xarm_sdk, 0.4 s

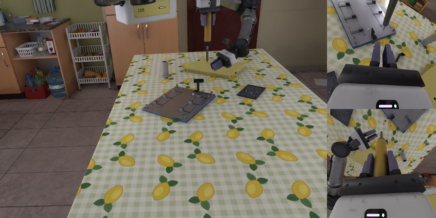R 390 141 341, 0 0 -100, -23 -97 0, 31. L 391 185 120, -11 -91 -41, -99 9 6, 11. Base. Camera 1434 -613 571, -80 38 -47, 46 89 -6
right.set_servo_cartesian([390.3, 140.5, 341.4, -179.8, 0.2, -13.2])
right.set_gripper_position(284)
left.set_servo_cartesian([390.9, 185.3, 120.2, 171.4, -65.7, -87.3])
left.set_gripper_position(95)
base.move(0.0, 0.0, 0.0)

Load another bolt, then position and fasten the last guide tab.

right.set_servo_cartesian([406.8, 64.4, 342.0, -179.6, 0.1, -21.5])
right.set_gripper_position(0)
left.set_servo_cartesian([373.9, 183.7, 115.0, 132.4, -46.5, -44.3])
left.set_gripper_position(394)
